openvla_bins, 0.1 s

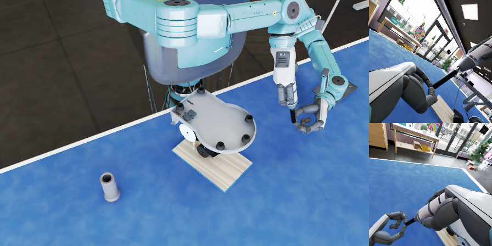R 285 -81 982, 32 54 78, -30 84 -46, 28, tips 16 27 124, 24 70 125, 6 70 125. L 325 2 1101, -97 24 -5, -23 -76 61, 0, tips 17 -39 106, 19 -55 107, 7 -45 62. Base. Camera 980, 0 -63 -78

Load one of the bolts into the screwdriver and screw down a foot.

128 128 128 128 128 128 33 128 128 128 128 128 128 128 128 128 134 128 131 128 128 128 0 128 128 128 128 126 128 128 128 128 128 128 128
